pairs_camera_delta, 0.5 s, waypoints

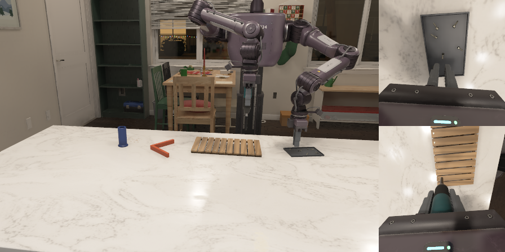R 245 -102 1246, 0 95 30, 16 -30 94, 33. L 480 78 1332, 0 96 30, -7 30 -95, 12. Base. Camera 1273, 0 -95 -30

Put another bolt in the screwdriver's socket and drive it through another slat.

R: position x=+0 y=-1 z=+0 grip=-33 | L: position x=+9 y=+21 z=+6 rotation rx=+0.1 ry=+0.9 rz=+0.3 | base forward=+0 left=+0 turn_left=+0.0
